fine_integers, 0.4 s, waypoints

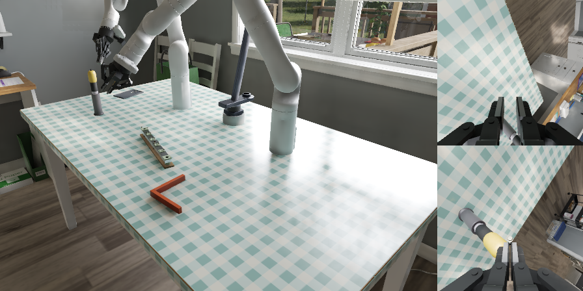R 378 -509 1026, 53 33 -78, 56 55 61, 2. L 493 -182 984, 44 -49 -75, 66 -39 64, 15. Camera 981 1032 1339, -59 -68 -44, -76 65 -1
37806,-50898,102583,10819,24328,7762,186,49264,-18204,98412,21566,11355,2226,1511

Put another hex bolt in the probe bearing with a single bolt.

42877,-43280,101766,13314,22881,9785,0,51692,-22342,96314,19462,12818,1623,1510
